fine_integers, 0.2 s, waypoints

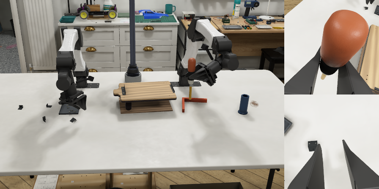R 460 -252 72, 7 16 -98, 55 82 18, 35. L 498 240 244, 32 -82 -47, -94 -34 -4, 29. Camera 1876 -40 835, -90 5 -44, 5 100 0
45997,-25240,7181,9010,29717,2779,3468,49783,23976,24395,18700,-13353,11533,2949

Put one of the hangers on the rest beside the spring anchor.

45839,-27949,5405,10990,29350,1213,3468,50075,28727,24443,19636,-12417,12021,1915
